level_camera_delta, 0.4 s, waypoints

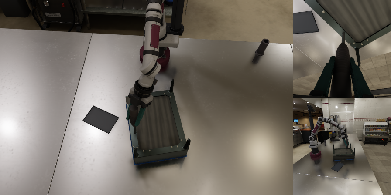R -55 890 467, -27 90 -34, 78 0 -62, 32. Camera 1108, 0 84 54, 100 0 0

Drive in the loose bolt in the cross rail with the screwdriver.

R501505500500500499468
